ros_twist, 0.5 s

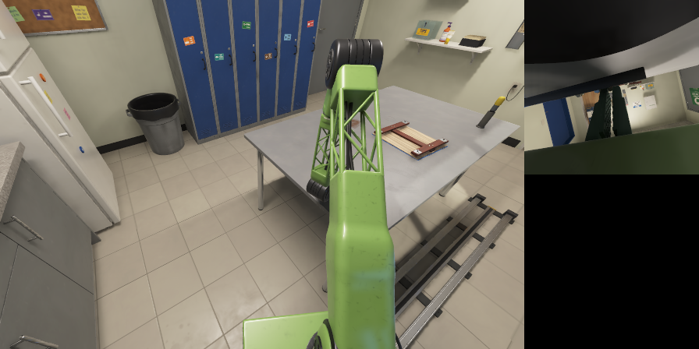R 728 -287 14, 50 -74 -45, 83 55 0, 6. Base. Head -5 42. Camera 24 187 748, 74 -7 -67, -9 -100 0

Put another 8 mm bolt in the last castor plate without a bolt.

twist: {linear: {x: 0.000, y: 0.000, z: 0.029}, angular: {x: 0.00, y: 0.00, z: 0.00}}
gripper: {position: 0.000}
cmd_vel: {linear: {x: 0.000, y: 0.000}, angular: {z: 0.000}}
head: {pan: 0.00, tilt: 0.00}
